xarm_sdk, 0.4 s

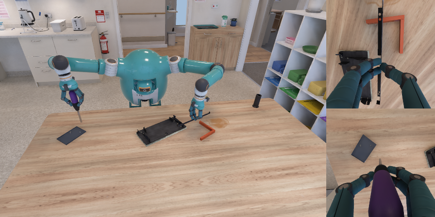R 474 -403 1021, 2 6 -100, 1 100 6, 24, tips 0 -20 144, 12 22 146, -12 20 146. L 525 279 891, -10 -5 -99, 92 38 -11, 0, tips 0 6 144, 12 -5 145, -12 -4 146. Base. Camera 1442 -45 1586, -83 12 -55, 14 99 0
right.set_servo_cartesian([473.7, -403.2, 1020.5, 176.8, 1.0, 179.3])
right.set_gripper_position(161)
right.move_thumb(0.0, -19.9, 143.8)
right.move_index(11.5, 22.3, 145.8)
right.move_middle(-11.5, 20.1, 145.9)
left.set_servo_cartesian([524.9, 278.6, 891.4, -173.7, 0.3, 112.6])
left.set_gripper_position(0)
left.move_thumb(0.0, 6.3, 144.0)
left.move_index(11.5, -5.2, 145.3)
left.move_middle(-11.5, -4.4, 145.9)
base.move(0.0, 0.0, 0.0)

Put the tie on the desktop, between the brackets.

right.set_servo_cartesian([473.4, -403.1, 1021.9, 176.7, 1.0, 179.3])
right.set_gripper_position(62)
right.move_thumb(0.0, 6.3, 131.7)
right.move_index(11.5, -1.9, 136.6)
right.move_middle(-11.5, -0.8, 137.0)
left.set_servo_cartesian([536.7, 185.8, 887.1, -172.9, 0.7, 113.4])
left.move_thumb(0.0, -19.7, 127.9)
left.move_index(11.5, 16.7, 132.4)
left.move_middle(-11.5, 19.5, 131.9)
base.move(0.0, -0.1, 0.0)
